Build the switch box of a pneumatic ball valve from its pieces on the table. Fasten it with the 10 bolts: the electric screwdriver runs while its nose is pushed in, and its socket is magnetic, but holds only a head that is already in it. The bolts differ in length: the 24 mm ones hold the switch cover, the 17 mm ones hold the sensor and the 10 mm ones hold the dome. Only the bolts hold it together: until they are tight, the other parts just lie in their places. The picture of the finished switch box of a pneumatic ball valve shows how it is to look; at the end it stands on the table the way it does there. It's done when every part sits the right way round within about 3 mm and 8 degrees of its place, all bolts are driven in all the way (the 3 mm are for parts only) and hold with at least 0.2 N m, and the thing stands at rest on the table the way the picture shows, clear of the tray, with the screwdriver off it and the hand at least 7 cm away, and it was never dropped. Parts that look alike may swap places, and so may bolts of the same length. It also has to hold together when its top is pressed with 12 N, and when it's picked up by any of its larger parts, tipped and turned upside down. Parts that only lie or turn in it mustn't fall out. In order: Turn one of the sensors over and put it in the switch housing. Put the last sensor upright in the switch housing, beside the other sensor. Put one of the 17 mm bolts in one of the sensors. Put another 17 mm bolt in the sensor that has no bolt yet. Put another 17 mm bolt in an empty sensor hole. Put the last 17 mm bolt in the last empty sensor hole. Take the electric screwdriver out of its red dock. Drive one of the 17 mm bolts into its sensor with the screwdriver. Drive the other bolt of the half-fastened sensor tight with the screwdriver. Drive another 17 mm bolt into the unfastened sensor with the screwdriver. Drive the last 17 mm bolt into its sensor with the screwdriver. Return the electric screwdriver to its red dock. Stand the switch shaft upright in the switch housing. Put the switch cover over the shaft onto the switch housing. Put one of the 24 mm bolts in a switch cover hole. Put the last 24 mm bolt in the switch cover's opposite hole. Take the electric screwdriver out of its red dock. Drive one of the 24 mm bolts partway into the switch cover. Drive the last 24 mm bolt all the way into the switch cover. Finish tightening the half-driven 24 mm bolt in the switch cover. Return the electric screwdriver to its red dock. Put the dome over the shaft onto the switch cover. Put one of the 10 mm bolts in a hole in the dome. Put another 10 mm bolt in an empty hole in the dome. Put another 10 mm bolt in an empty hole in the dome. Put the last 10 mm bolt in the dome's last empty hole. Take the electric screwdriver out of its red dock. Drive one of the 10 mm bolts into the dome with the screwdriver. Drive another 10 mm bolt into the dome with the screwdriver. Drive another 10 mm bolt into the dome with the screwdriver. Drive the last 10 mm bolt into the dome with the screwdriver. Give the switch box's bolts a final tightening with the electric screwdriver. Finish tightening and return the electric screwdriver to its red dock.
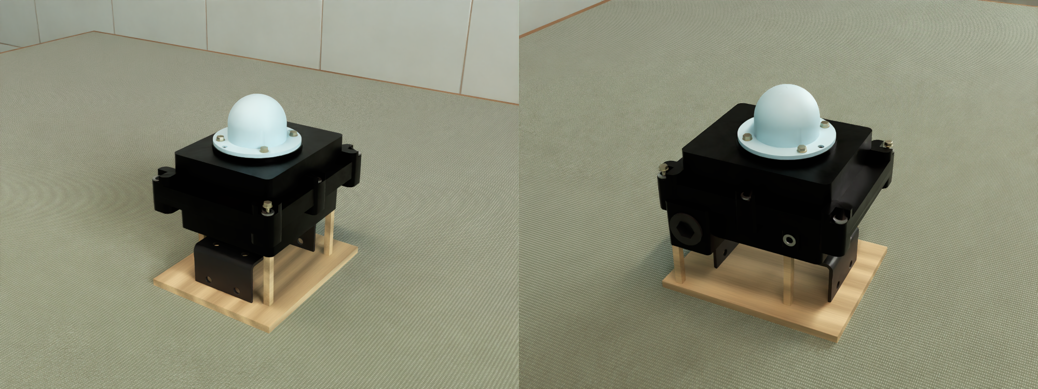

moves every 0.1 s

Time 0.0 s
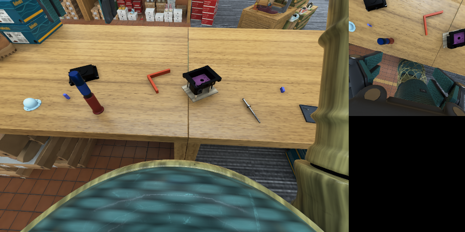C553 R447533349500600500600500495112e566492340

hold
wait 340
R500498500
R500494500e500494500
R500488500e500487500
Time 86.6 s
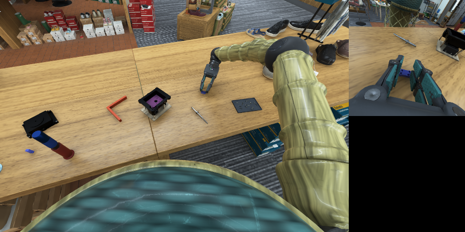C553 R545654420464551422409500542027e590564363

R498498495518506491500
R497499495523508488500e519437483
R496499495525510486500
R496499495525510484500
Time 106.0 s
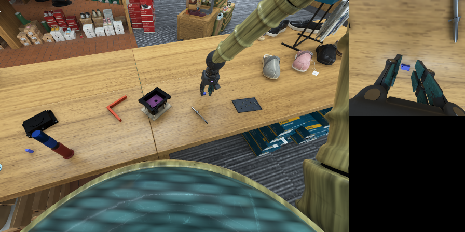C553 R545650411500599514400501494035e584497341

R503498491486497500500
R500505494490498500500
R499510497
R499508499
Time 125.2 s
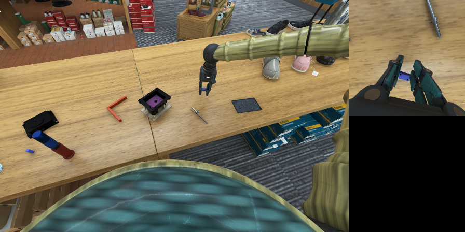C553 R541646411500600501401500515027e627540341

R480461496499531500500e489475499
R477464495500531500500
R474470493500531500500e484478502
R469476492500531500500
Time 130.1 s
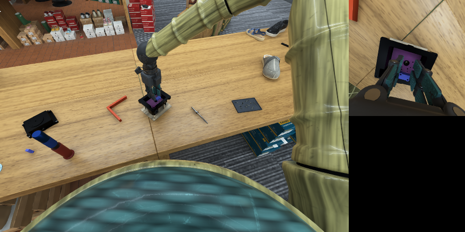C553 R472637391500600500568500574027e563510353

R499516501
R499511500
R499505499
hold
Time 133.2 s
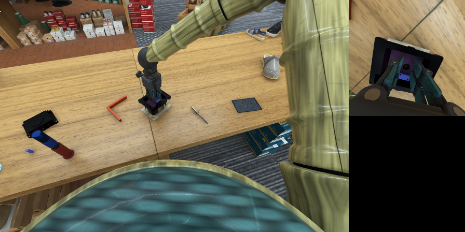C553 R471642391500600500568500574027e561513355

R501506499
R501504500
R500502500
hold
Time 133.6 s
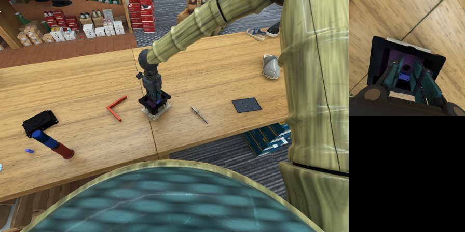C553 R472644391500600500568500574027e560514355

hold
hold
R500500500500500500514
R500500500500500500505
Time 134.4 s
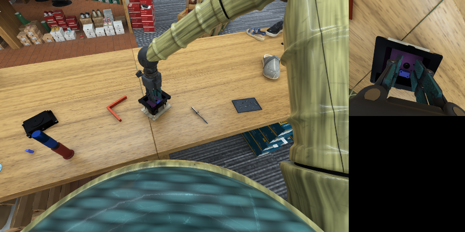C553 R472640391500600500568500574032e561512354

R499483499
R500490499
hold
hold
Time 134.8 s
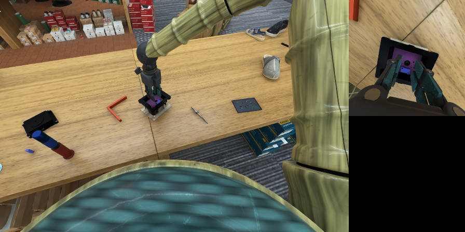C553 R471636391500600500568500574032e563510353

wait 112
R500499500
R500492500
R500481500
R501467499e509486491
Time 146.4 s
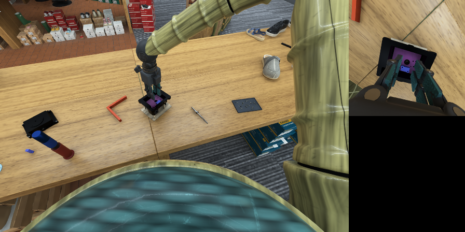C553 R471633391500600500568500574032e563508351

R501456498
R501450499e512479485
R499446500
R500449500e510481486
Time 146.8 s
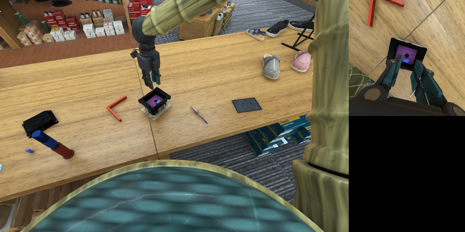C553 R472615390500600501568500574032e569498345

R499454500
R500467501
R499480502
R499491502
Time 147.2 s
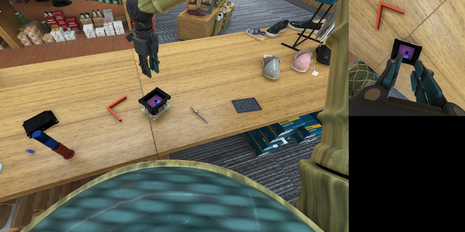C553 R472597391500600501568500574032e571493341

hold
hold
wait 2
B500500501
R497500499 B499500506
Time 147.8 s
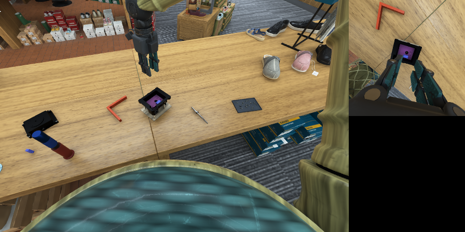C553 R472596391500600500568500574032e571492341

R491500498500498500500 B496500514
R484500497500497500500e489505505 B494500524
R478499496500496499500 B492500533
R476500496500496500500 B490500541
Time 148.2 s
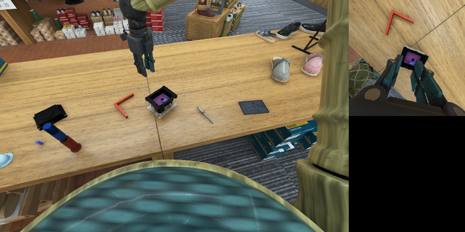C553 R465596390500600500565500576032e566494342

R476500495500496500500 B488499549
R478499494500496500500e483503504 B486499557
R478499494500497500500 B484499563
R481500495500497500500 B483499569
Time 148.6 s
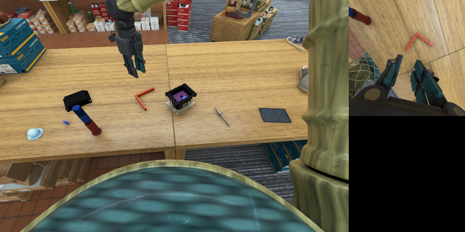C553 R456596388500600500560500580032e559495343

R484500494501497500500 B482499573
R486500495501498500500 B481499578
R488500496500498500500e492504502 B480498580
R490500497500498500500 B480498582
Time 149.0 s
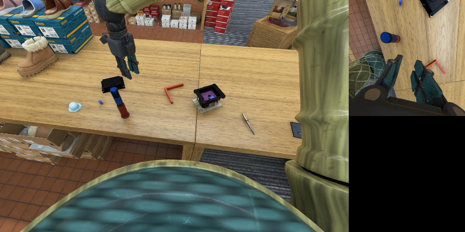C553 R450596386501600500557500582032e554495344

R493500498 B480498582
B480498580
R501499499 B480498579
R503499500 B481498577
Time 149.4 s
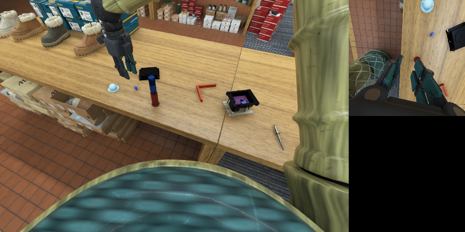C553 R448596386501600500557500582032e552495344

R505500501 B482499573
R508501502500501501500 B483499569
R511500503500502501500 B484499564
R513499503500502500500 B486499558
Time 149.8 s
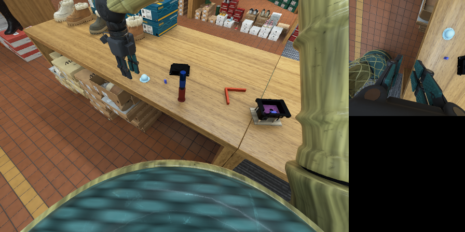C553 R451596386500600500558500582032e555495344

R514499504500503500500 B488499550
R517500505500503500500e515500500 B489499542
R521500505500503500500 B491499534
R522500504500504500500 B494499525
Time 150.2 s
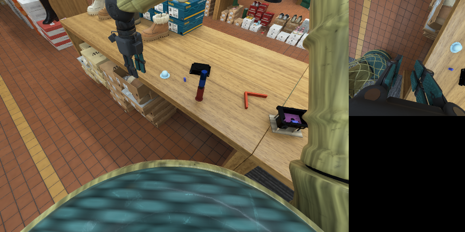C553 R458596388500600500561500579032e561494343

R523500505500504500500 B496500516
R523500506500504500500e519499497 B498500508
R522499504500504500500
R519500503500503500500
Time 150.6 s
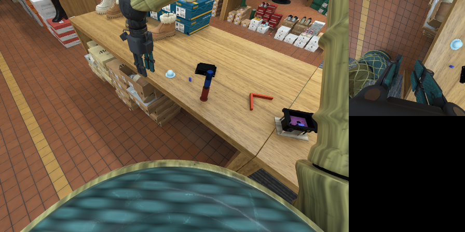C553 R468596390500600500566500575032e568493341

R511500502500502500500
R505499501
hold
R501500500
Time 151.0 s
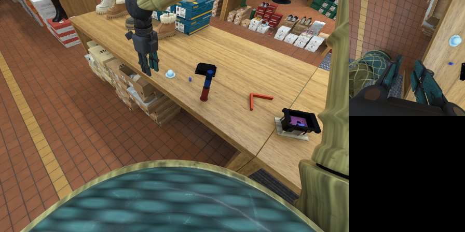C553 R472596391500600500567500574032e571493341

hold
hold
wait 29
R501499501500501500503
R507497508501506501500
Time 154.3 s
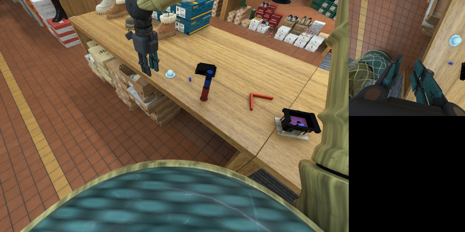C553 R472596391500600500568500574032e571492341

R514494517502512502500
R523497528504520503500
R529504535506527504500e513496494
R531515537507530504500
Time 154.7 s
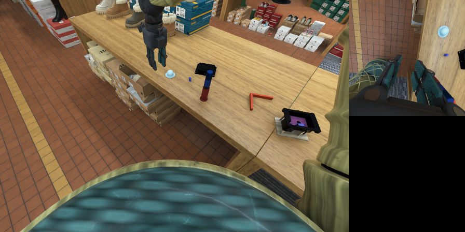C553 R479595400498600505583499556035e575491338

R532525536507530503500
R531529534508530502500e493497499
R530529532508530501500
R530530532509531500500
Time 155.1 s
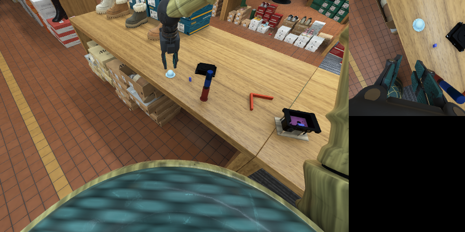C553 R492605415498599516599500515035e573490338

R530531532509531500500e470497503
R529531531509531498500
R531532530508531497500e459506508
R530532530508531496500
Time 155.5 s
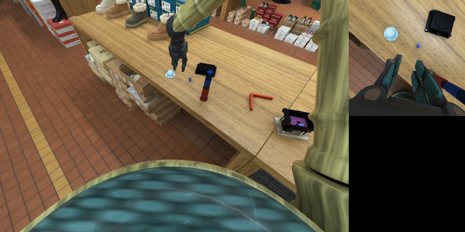C553 R507621431511596527593500463035e559491341

R530530530508531496500e456517513
R529530531508532495500
R528530531507531494500
R525529530505528493500e468539521
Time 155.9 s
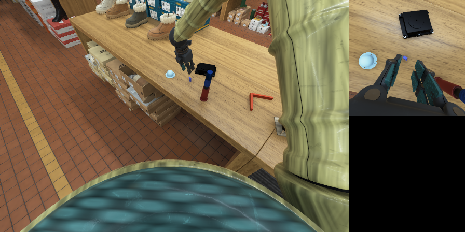C553 R519632443528592528570500429035e541501348

R523527527504524494500
R515524516503516496500
R505519505
R499510500501501499500
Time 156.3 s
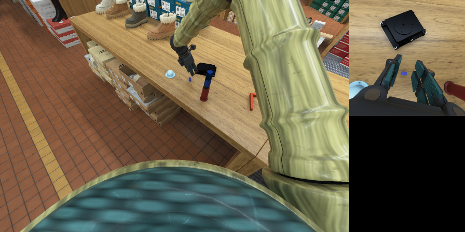C553 R527644452541589521546500411035e535514354

R500504499
hold
hold
hold
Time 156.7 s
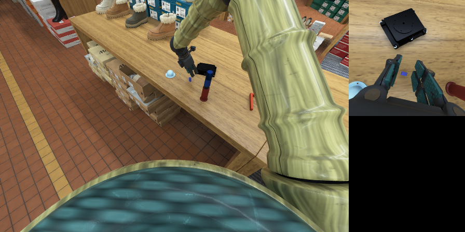C553 R527645452542588522546500411035e535515354

hold
hold
hold
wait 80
R501501501498500504500
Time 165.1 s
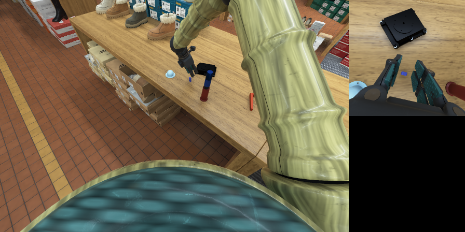C553 R527645452541589521546500411035e535515354

R502504501495500509500
R504506501493500513500
R503507501493500515500
R502507501493500515500
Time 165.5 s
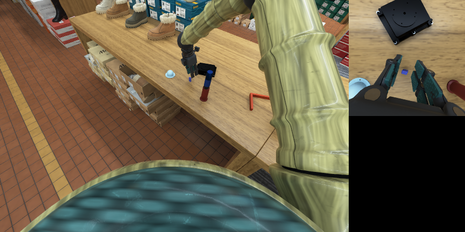C553 R528647452526596513546500411035e549518357

R502508500492500515500e548520507
R503508501492500515500
R503508502492500516500
R502507501492500516500
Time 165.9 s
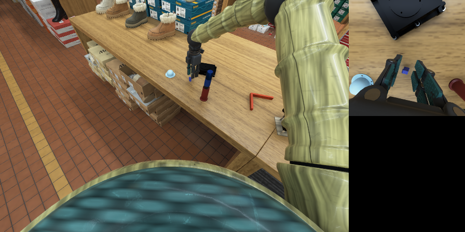C553 R529651453502600500546500411035e568527360

R502508500493500515500
R502509500494500513500
R502510500495501510500
R500510500
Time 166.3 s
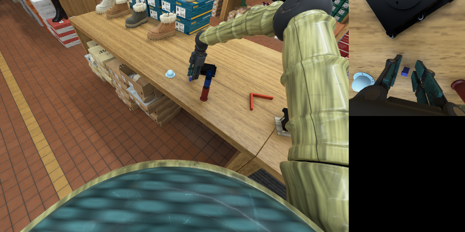C553 R530655453485599492545500411035e580537361

R500509500
hold
hold
R500500500
hold
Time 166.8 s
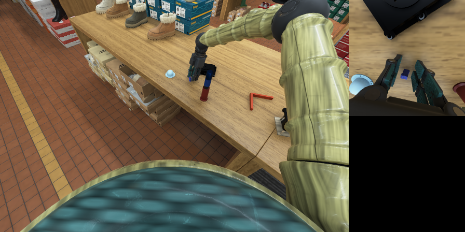C553 R530657453485599492545500411035e580539362

hold
hold
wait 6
R499500500500500500473
hold
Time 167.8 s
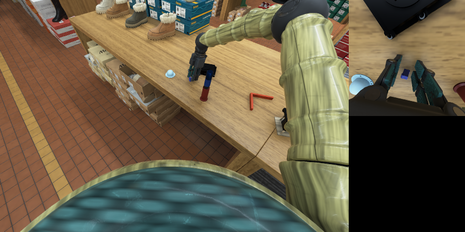C553 R530657453485599492545500411028e580539362

hold
hold
R500499500
R500494500
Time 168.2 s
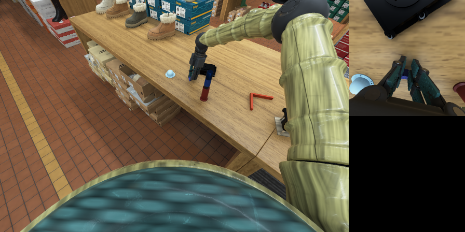C553 R530656453485599492545500411015e580539362

R500489499
Re505497499
R500497500
hold
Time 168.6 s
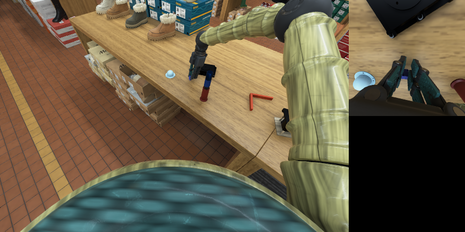C553 R530654453485599492545500411015e581538361

hold
hold
hold
hold
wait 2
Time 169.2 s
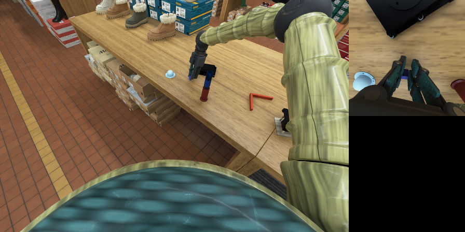C553 R530654453485599492545500411015e581538361

hold
hold
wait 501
R500497499500498500500
R500488500501494498500
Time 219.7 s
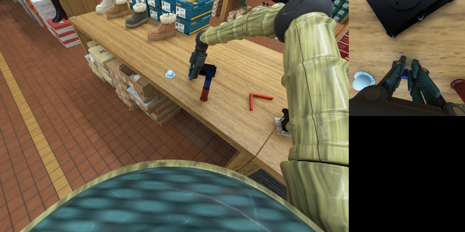C553 R530654453485599492546500411015e581538361

R500476500503489495500
R500461500506482492500
R500452499508477490500
R500447499509474489500e493458484
